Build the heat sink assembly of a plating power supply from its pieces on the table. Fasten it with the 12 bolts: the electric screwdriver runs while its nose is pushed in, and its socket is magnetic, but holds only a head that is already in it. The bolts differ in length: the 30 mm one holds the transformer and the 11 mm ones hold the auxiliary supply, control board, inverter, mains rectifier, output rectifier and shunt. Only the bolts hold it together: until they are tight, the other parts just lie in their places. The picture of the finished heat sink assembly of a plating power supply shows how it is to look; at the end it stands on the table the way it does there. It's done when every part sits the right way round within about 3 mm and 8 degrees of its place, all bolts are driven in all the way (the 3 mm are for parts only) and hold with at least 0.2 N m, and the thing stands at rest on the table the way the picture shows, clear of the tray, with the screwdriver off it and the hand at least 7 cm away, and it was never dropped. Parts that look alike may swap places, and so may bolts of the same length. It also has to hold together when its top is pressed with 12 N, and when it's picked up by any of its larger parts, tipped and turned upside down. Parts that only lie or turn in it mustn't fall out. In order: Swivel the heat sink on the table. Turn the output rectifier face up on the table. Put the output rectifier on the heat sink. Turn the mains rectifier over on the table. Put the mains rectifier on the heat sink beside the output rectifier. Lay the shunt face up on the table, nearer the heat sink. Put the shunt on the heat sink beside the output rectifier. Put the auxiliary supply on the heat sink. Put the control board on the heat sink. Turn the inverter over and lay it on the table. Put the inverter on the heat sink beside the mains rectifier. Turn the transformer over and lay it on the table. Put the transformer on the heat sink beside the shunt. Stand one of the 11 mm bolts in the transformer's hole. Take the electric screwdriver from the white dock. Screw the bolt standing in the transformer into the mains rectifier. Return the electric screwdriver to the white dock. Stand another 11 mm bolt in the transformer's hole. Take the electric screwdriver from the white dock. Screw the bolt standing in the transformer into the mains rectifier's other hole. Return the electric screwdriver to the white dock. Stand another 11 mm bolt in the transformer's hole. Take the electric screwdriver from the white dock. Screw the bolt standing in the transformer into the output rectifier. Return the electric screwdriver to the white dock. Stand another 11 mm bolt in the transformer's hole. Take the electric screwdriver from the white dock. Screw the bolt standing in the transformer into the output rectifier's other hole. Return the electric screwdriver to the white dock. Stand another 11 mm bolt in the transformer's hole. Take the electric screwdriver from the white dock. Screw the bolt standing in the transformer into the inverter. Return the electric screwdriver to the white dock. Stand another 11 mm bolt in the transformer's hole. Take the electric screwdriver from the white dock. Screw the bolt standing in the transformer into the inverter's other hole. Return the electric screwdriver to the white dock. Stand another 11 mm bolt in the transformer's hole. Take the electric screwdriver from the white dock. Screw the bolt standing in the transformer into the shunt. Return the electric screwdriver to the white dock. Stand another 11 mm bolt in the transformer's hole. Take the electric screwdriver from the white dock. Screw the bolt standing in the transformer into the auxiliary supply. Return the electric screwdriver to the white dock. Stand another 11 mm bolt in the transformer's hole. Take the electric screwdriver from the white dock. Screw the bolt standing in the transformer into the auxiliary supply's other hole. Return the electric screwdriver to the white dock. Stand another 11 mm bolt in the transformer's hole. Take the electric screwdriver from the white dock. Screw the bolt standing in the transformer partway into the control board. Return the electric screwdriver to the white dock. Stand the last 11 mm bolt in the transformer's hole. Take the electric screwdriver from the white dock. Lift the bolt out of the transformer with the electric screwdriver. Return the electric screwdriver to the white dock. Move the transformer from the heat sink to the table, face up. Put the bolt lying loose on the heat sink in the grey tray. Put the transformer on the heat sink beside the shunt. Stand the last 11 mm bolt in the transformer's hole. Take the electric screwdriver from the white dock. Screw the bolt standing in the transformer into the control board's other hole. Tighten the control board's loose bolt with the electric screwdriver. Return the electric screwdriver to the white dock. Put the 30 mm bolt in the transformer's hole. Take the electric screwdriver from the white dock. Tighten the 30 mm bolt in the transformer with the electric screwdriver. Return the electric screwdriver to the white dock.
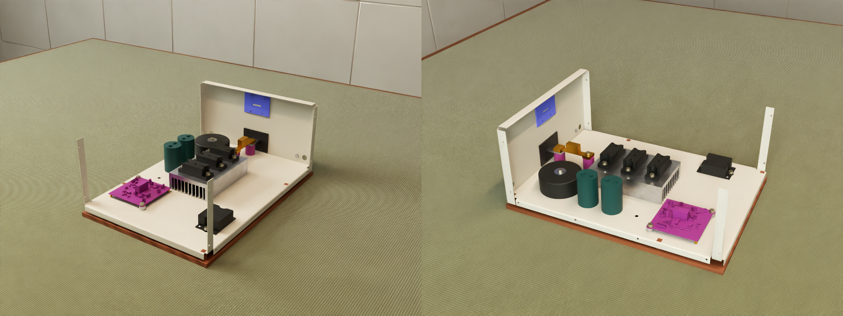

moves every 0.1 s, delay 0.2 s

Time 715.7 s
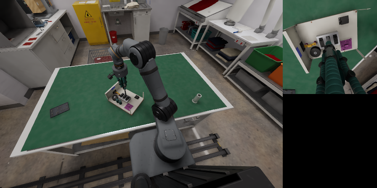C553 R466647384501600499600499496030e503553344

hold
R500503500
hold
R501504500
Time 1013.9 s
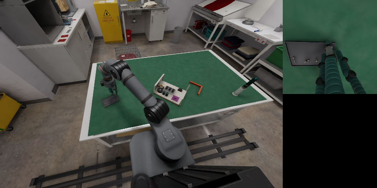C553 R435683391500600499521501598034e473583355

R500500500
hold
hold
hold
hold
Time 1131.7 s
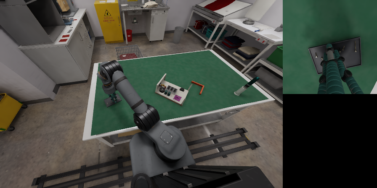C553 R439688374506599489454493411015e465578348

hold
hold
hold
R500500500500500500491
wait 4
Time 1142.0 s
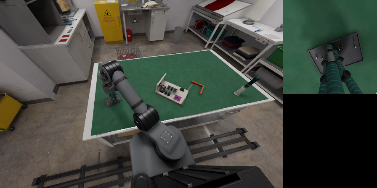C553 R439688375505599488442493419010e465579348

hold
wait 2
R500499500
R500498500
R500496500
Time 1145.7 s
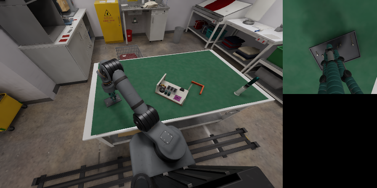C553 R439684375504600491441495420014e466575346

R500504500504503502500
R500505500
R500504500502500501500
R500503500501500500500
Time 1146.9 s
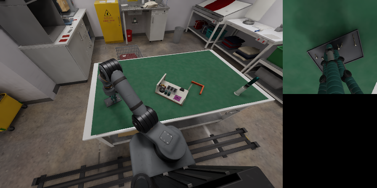C553 R438689375500600500437500423013e465573344

hold
hold
hold
hold
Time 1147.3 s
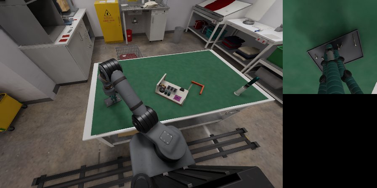C553 R438689375500600500437500423014e466573344

hold
hold
R500500500500500500493
hold
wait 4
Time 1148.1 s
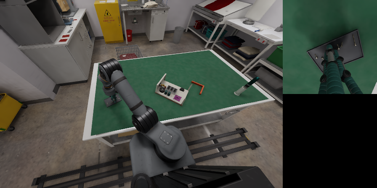C553 R438689375500600500437500423010e466573344

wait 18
R500499500
R500497500
R501494500500498500500
R501490500500495500500
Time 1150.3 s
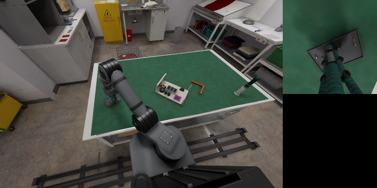C553 R438688375500600500437500423009e466573344

R500486500500488500500
R500482500500480500500
R500480501500472500500
R500480502500466500500
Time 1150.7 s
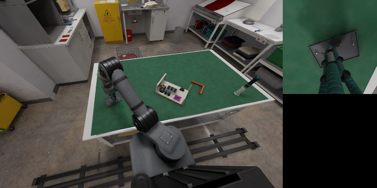C553 R438683375500600500448500415009e467570343

R500480502500464500500
R500480502499463500500
R500480501499462500500
R500480501500463500500
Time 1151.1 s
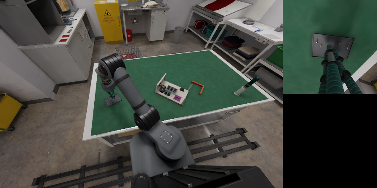C553 R438674376500600500496500400009e470565341

R500480501500463500500
R500480502500462500500
R500480502499463500500
R500480501499463500500
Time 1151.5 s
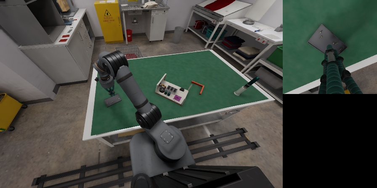C553 R438665376500600500551500414009e474562340

R501480501500462500500
R500480501500463500500
R500482501500467499500
R500485501500472499500
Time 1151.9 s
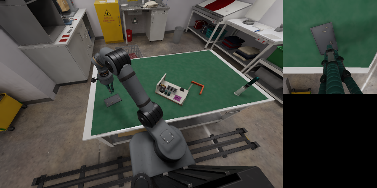C553 R439657377499600500586500450009e477559339

R500490501499480500500
R500494500499488500500
R500498501500495500500
R500499500
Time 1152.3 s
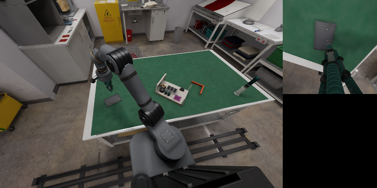C553 R439650377500600499600500492009e479558339

R500500500500500500500
hold
hold
B500497500
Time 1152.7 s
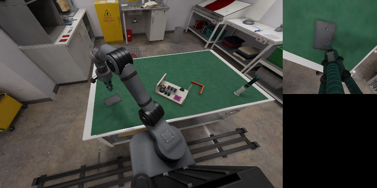C553 R438650377500600499600500495009e479558339

B500490500
B499481500
B499473500
B500465500
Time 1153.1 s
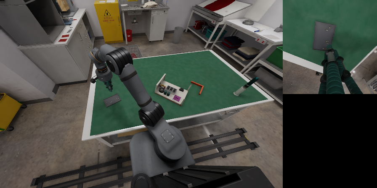C553 R439650377500600499600500495009e479558339

B499457500
R501500500 B499450500
B500444500
B499440500
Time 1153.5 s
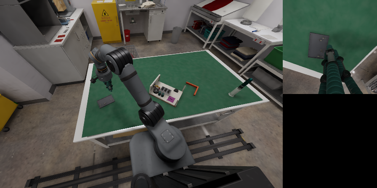C553 R439650377500600499600500494009e477558338

B498436500
B499433500
B499432500
B499432500
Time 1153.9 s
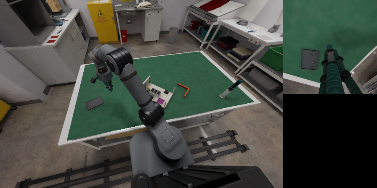C553 R439650377500600499600500494009e476558338

B499432500
B498433500
B499436500
B500441500
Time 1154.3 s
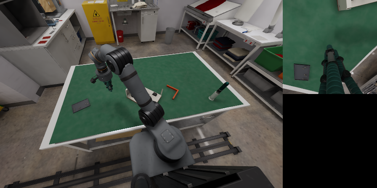C553 R439650377500600499600500494009e476558338

B499446500
B499452500
B499459500
B499466500
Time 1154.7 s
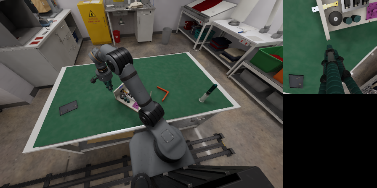C553 R438650377500600499600500494009e477558338

B500474500
B500482500
B500491500
hold
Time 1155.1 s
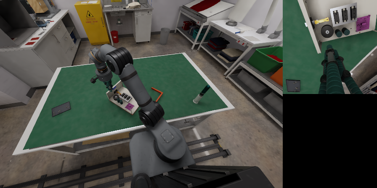C553 R438650377499600499600501494009e478558338

hold
hold
hold
hold
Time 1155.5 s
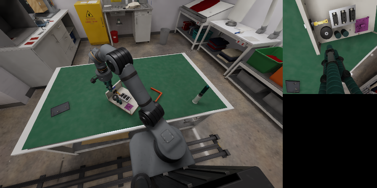C553 R439650377500600499600500494009e480558339

hold
hold
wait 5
R500504500
R500509501501500499500
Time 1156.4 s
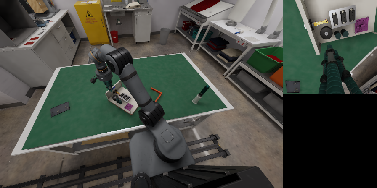C553 R438650377500600499600500494009e479558339

R501516502505500496500
R501522503511500493500
R501525503518500489500
R502524504524500484500
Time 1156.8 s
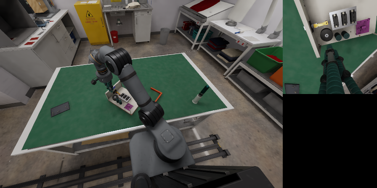C553 R439654377502600502600498494009e477559338

R501522504528500481500
R500519505531499480500
R500515505531499481500
R499512504529499483500
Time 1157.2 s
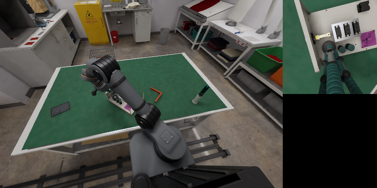C553 R440663379520594529598481491009e463563330

R499509502522499487500
R499506501515500491500
R500503501508500495500
hold
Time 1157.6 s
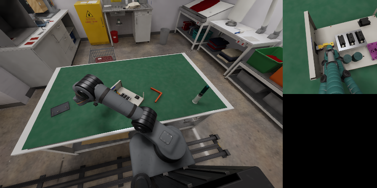C553 R441670381543563565589461479009e445579320

R500500500501499500500
hold
hold
hold
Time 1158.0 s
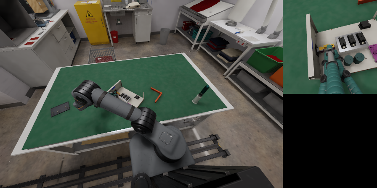C553 R441671382545556569588459476009e442584318

hold
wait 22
R500501500501500499500
R500502499502500498500
R499502499503500498500
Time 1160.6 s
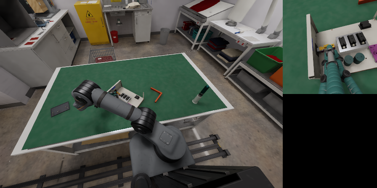C553 R441671382545556569588459476009e442584318

R499503498505500497500
R499504498505500497500
R499504498505500497500
R499504498505500496500
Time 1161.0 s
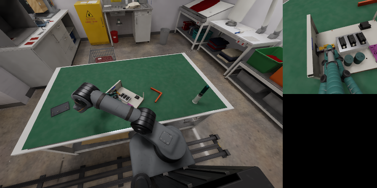C553 R440672381547551572586457474009e440588317

R499504498506500496500
R498504498506500497500
R499504498505499497500
R499504499504499497500
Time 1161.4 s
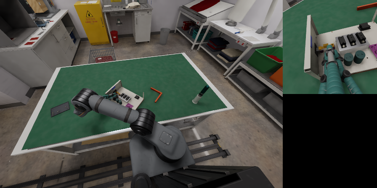C553 R440674380550542576584455470009e436595314

R499504499504500497500
R499504499
R499503500
R500502500
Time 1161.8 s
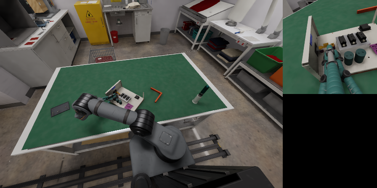C553 R439675380551535578582453467009e434602312

hold
R500501500
hold
R500501500
